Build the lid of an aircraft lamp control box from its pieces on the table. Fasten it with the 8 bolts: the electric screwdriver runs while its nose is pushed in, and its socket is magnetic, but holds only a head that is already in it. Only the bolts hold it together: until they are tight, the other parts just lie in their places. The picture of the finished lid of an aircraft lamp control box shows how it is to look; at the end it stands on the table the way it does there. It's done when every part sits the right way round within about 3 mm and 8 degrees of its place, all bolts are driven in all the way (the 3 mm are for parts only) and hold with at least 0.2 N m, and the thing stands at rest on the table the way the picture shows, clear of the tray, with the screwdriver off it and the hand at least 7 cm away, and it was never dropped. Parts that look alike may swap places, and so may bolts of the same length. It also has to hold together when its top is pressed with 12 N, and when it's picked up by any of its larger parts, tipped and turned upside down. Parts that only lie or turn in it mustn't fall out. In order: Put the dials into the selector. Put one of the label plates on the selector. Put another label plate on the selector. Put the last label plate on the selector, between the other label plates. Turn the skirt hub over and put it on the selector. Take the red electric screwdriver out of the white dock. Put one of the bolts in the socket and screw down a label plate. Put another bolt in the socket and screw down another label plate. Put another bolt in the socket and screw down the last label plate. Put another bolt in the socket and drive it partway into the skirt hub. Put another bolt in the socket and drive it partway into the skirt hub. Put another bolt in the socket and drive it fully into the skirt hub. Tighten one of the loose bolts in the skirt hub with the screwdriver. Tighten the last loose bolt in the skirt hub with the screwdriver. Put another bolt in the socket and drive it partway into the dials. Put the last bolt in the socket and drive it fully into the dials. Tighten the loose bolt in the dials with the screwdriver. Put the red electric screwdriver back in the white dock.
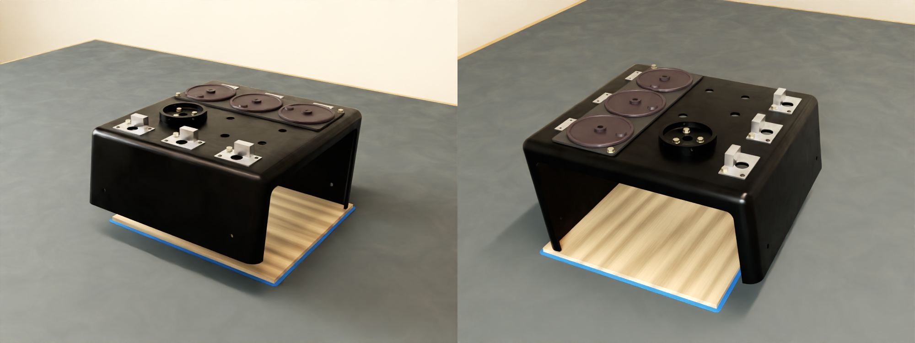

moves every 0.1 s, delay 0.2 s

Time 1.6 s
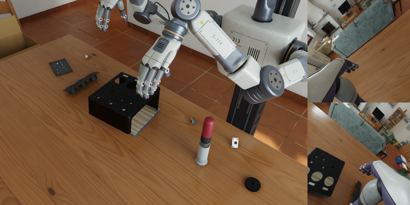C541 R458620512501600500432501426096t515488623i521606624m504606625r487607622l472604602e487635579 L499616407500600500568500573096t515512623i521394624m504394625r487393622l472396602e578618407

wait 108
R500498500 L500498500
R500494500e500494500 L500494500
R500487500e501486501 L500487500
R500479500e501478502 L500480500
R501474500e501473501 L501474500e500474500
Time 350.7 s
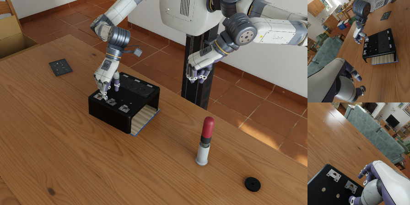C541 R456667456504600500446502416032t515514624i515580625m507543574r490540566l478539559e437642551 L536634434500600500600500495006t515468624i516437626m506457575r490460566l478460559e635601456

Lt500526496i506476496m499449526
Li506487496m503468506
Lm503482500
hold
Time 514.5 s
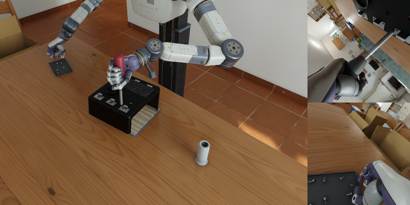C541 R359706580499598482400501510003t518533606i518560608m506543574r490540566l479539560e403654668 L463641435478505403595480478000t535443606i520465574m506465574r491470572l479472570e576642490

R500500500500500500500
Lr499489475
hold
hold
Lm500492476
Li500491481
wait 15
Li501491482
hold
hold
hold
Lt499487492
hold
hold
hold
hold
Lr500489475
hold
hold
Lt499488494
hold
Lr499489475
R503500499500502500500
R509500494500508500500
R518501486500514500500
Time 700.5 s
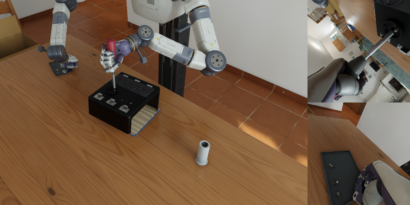C541 R376712559483598505529500596000t518539606i520552608m507544566r490541559l479541553e382628602 L453639459478505403595479478000t537441605i519466573m505466573r491472570l479473570e562657496

R500490500m500500498r500501498 Lt497488494
R500485500l500500499 Ll497487475
R500484500
R500486500
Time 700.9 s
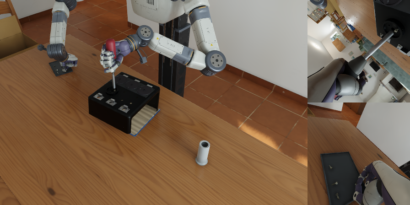C541 R376710559483598505528500596000t518539606i519552608m507545563r490543556l478542552e381627603 L453639459478505403595479477000t536441605i519466573m505466573r491472570l479473570e562657496

R500490500 Ll498487475
hold
Lt498488492
Ll498486476
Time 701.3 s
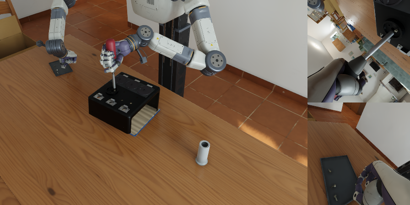C541 R376705559483598505529500596000t518539606i519552608m507545563r490543556l478542551e380624604 L453639459478505403595479477000t536441606i519466573m505465574r491472570l479474569e562657496

hold
Lr499487477
hold
hold
Ll498486477
Lt498489494
hold
hold
hold
hold
hold
Rt500504498
hold
hold
hold
Ll499486478
Lm501492477
Lr498487477
hold
Ll498486478
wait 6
Ri501494496
Ll498486478
hold
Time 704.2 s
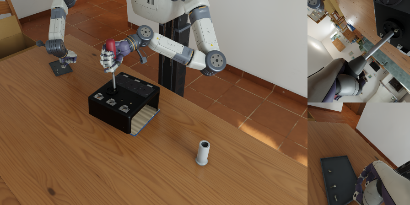C541 R376705559483598505529500596000t518539606i519552608m507545563r490543556l478542551e380624604 L453640459478505403595479477000t536440605i519466573m506465574r491472570l480473569e562657496

hold
Lr499487477
hold
Rt500504499
Lm500492477
Ll497486478
hold
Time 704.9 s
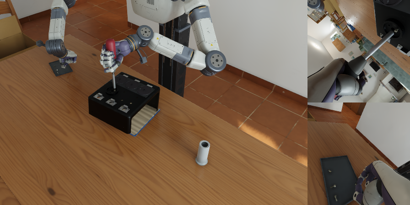C541 R376705559483598505529500596000t518539606i519552608m507545563r490543556l478542551e380624604 L453640459478505403595479478000t536440605i519466573m506465574r491472570l480473569e562657496

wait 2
R501499500498499500500 L498498502
R502498499496497499500 L496496504501501500500l498486478
R503495497492494497500 L490494509501503500500
R505493495487491496500 L483492515501505500500
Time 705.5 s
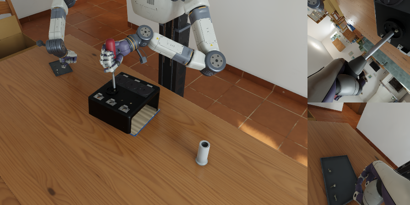C541 R377705559483599503528501596000t518539606i519552608m507545563r490543556l478542551e380624605 L453639460478505403595479477000t536440605i519466573m505465574r491472570l479473569e562657496

R506492492482488495500 L475491522500507500500
R508491491478486493500 L468492529500509500500
R508490490476484493500 L465493533501510499500
R509489489475483493500 L463493534501511499500
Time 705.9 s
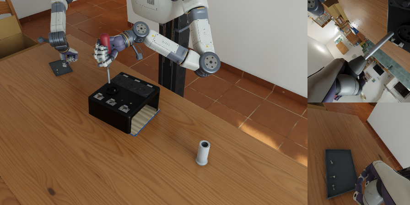C541 R379702556490598482515520597000t518539606i519552608m507545563r490543556l478542551e377622612 L445636466470505405593479470000t536440605i519466573m505465574r491472570l480473569e556658495

R509490489475483494500 L462493534501512500500r498487477
R508491489476483496500 L462494532501511500500
R509491488476482499500 L462494533501511500500
R509491488476482501500 L462494533501511500500
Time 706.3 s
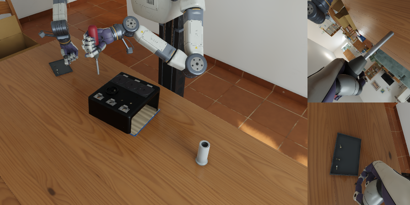C541 R384697550507586449496551586000t518539606i519552608m507545563r490543556l478542551e374619627 L428634480456505410587479456000t536440605i519466573m505465574r491472570l480473569e542660494

R509491488475482502500 L462494534501512500500
R508491488475482503500 L463493533500512500500l498486479
R508492488475482504500 L465494532500511500500
R509492488476483505500 L470496528501509499500
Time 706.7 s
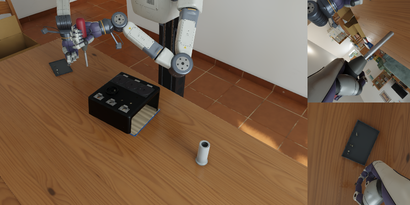C541 R388693543522564427476576560000t518539606i519552608m507545563r490543556l478542551e375619639 L412632494443505418580479443000t536440605i519466573m505465574r491472570l479473569e527660495

R509492487476483506500 L476498522501507499500
R509492486476484508500 L484499514501505500500
R509493486475485510500 L492501508501503500500
R510492486475486511500e505508508 L498501503
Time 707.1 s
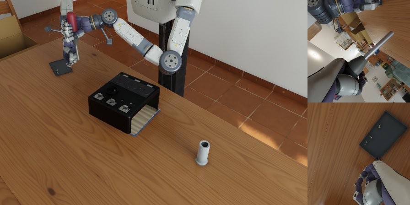C541 R392688538538540416459588523000t518539606i519551608m507545563r490543556l478542551e376621649 L400631505434505425573479435000t536440605i519466573m505465574r491472570l479473570e516658497

R509492486475487512500 L500500501501501499500
R509492486475487512500
R509493486476488512500
R509492485475489513500 Ll498486478
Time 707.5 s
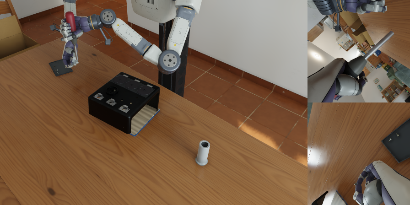C541 R397683532551517415444581483000t517539606i519551608m507545563r490543556l478542551e378624652 L399631506432505427571479433000t536440605i519466573m505465574r491472570l479473570e515657498

R509492485475491514500
R509492486475493515500
R509492486475495516500e522541496
R508492485475496516500e515529488
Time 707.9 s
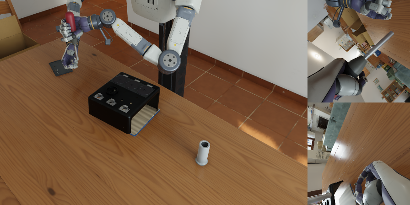C541 R401679526562499422436558449000t517539606i519551608m507545563r490543556l478542551e383636653 L398631506432506427571479433000t536440605i519466573m505465574r491472570l479473569e515657497

R507491484475497516500
R509492485477496515500e507517478
R510492487481496512500e502511477
R509492488486498508500
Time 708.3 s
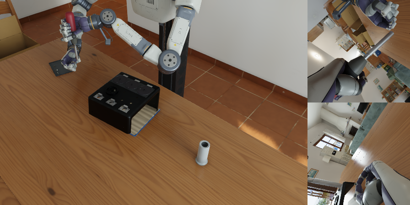C541 R405675520569487428431521430000t517539606i519551608m507545563r490543556l478542551e390649649 L398631506432505427571479433000t536440605i519466573m505465574r491472570l479473569e515657497

R508493490491499505500 Lr499487476
R507494493
R505495496
R503497498500500500500
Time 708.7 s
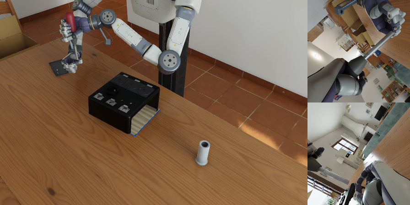C541 R409672516573483433432501426000t517539606i519551608m507545563r490543556l478542551e391653642 L398631506432506427571479433000t536440605i519466573m505465574r491472570l480473569e515657497

R502499499 Lt499489494m501492477
hold
hold
hold
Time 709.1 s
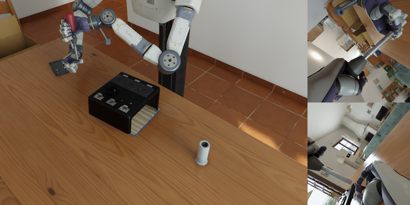C541 R410671515573483433432500426000t517539606i519551608m507545563r490543556l478542551e392654641 L398631506432505427571479433000t536440605i519466573m506465574r491472570l480473569e515657497

hold
hold
hold
Lt498488494
hold
hold
hold
hold
Lt497488492
Ll498487478
Lr498487477
Lt498488493
Lm500492477
hold
Lt498489494
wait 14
Lr499487477
hold
hold
hold
hold
hold
hold
hold
hold
R500499500500499500500 L500499500500501499500
R500499500500497500500 L499500501500503499500
R500500499500495500500e490489492 L498500501500505500500
R500501499500494500500 L498501501501506500500
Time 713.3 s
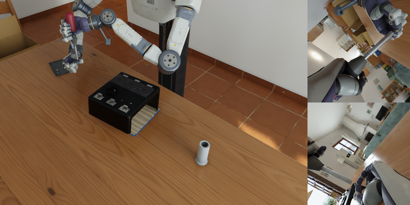C541 R410671515573483434433500426000t517539606i519551608m507545563r490543556l478542551e392654641 L398631506432505427571479433000t536440605i519466573m505465574r491472570l479473569e515657497

R499500500500495500500 L499501500501505499500
L500500501
R500499501
R501499501500499500500
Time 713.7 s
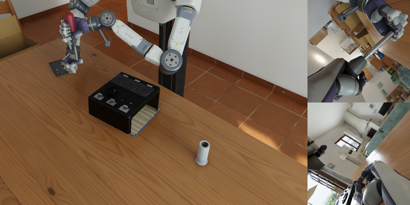C541 R410671515577482439438501421000t517539606i519551608m507545563r490543556l478542551e388650638 L397632506427505432566479428000t536440605i519466573m505465574r491472570l479473569e516655495

R501500500 Lt499489494m501492477
hold
hold
hold
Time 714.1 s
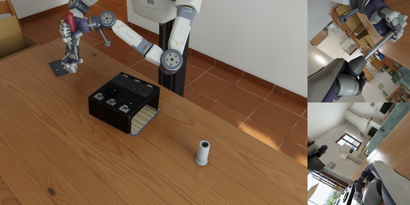C541 R410671515578482440439500421000t517539606i519551608m507545563r490543556l478542551e388649637 L397632507427505432565479427000t536440605i519466573m505465574r491472570l479473569e517655494

hold
hold
R500500500
Lt498488493
hold
hold
hold
Lr498487476
hold
hold
hold
hold
Lt497488494l498487477
Lm500492477
Lr498487477
hold
Ll498486478
hold
Lt498488492
hold
Lr499487477
hold
hold
hold
hold
hold
hold
Lt499489494
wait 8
L500501500
L500502499
L500503498
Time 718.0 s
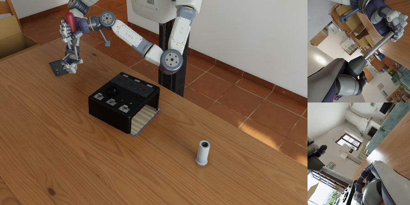C541 R410671515578482440439500421000t517539606i519551608m507545563r490543556l478542551e388649637 L397632507427505432565479427000t536440605i519466573m505465574r491472570l480473569e517655494

L500503498
L500503498
L500503499t498488494
Li502490484m501492477
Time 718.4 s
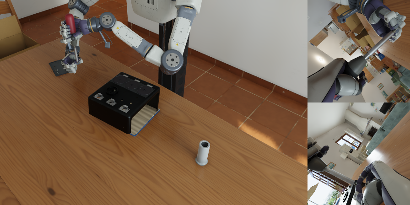C541 R410671515578482440439500421000t517539606i519551608m507545563r490543556l478542551e388649637 L397633506427505432565479427000t536440605i519466573m505465574r491472570l480473569e517655494

L501502500
Ri501494495
L500501500l498486479
Rt501503499 L500500500
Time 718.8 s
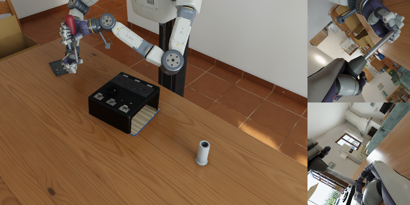C541 R410671515578483440439500421000t517539606i519551608m507545563r490543556l478542551e388649637 L397634506427506432565479427000t536441606i520466573m506465574r491472570l480473569e518656494

hold
L501500500t497488492r498487477
L501500501
hold
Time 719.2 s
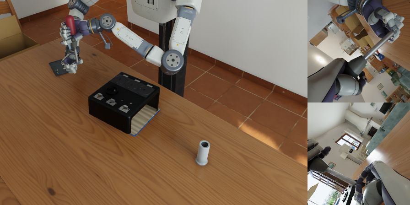C541 R410671515578482440439500421000t517539606i519551608m507545563r490543556l478542551e388649637 L397634506427506432565479427000t536441606i520466573m506465574r491472570l480473569e518656494

L499500502t498488493
L498499501
L498499500500500500500
Rt500502499i501495496m500500501r500500501l501500501 L499499499
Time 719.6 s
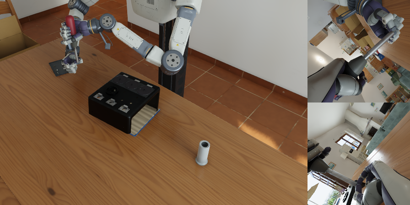C541 R410671515578482440439500421000t517539606i519551608m507545563r490543556l478542551e388649637 L397635506427506432565479427000t536440604i520466573m506465574r491472570l480473569e518656495

R501499500m500500502r500500502 L500499498t498489494i501490484
Rl501499502 L502499497
Rm500500502 L502499498
Rt500503499 L502500500
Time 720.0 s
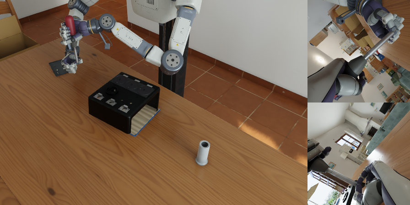C541 R410671515578482440439500421000t517539606i519551608m507545564r490543557l478542552e388649637 L397635506427506432565479427000t536440605i520466573m506465574r491472570l480473569e517656495

Ri501494496m500500499r500500499l500500499 L501500502
Rl500501499 L500500502m500492477
Rr500500498 L499500502
Rt500504498m500500499l500501499
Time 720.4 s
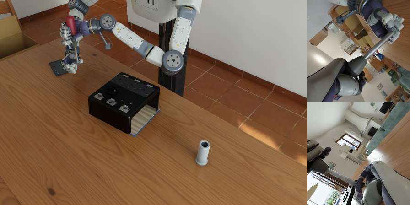C541 R410671515578482440439500421000t517539606i519551608m507545565r490543557l478541552e388649637 L398635506427506432566479427000t536440605i519466573m506465574r491472570l480473569e518656495

Rr500501499 L500500500
hold
hold
L500499500
L500498500
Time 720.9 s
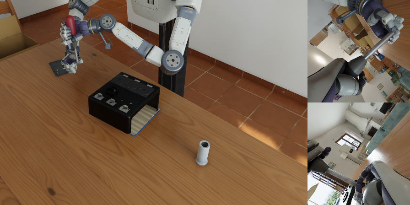C541 R410671515578482440439500421000t517539606i519551608m507545563r490543556l478542551e388649637 L397635506427506432565479427000t536440605i519466573m505465574r491472570l479473569e518656495

L500497500
L500496500
L500494500
L500493501
L500493503r499487477
